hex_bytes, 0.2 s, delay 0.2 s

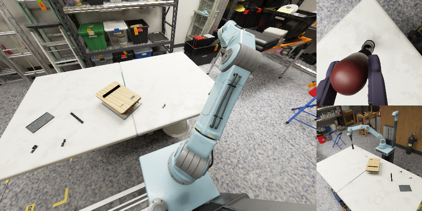R 471 372 651, 46 88 -13, -18 -6 -98, 35. Base. Camera 680, 0 78 62, 100 0 0

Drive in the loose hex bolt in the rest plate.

7DA82F71C7FD7CE8C7A45800800800
